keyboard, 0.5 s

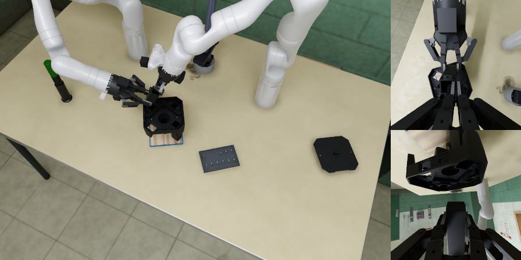R -177 1014 758, 90 41 -14, 21 -12 97, 29. L -124 933 753, -39 91 17, 20 -9 97, 1. Camera 1987, 0 85 52, 100 -1 0

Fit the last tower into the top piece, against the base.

R> z25 L> x1
